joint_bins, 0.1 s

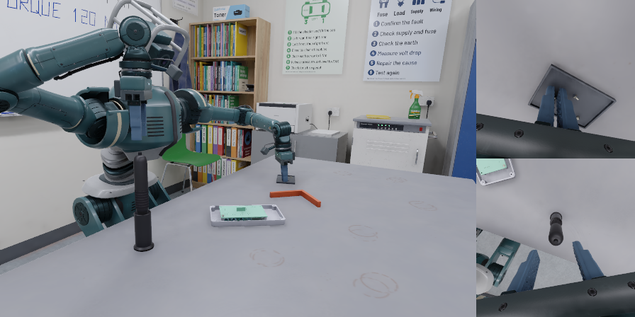R joints 140 72 -106 116 -62 111 12, 329 -328 279, -1 0 -100, 58 -81 -1, 52. L joints 69 74 -77 109 -104 83 -109, 424 386 16, 9 7 -99, -58 81 0, 6. Torso joints 270. Base. Camera 856 -839 379, -46 86 -22, 88 48 2

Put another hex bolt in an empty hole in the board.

128 128 128 128 128 128 128 120 130 129 130 129 130 131 127 9 128 128 128 128
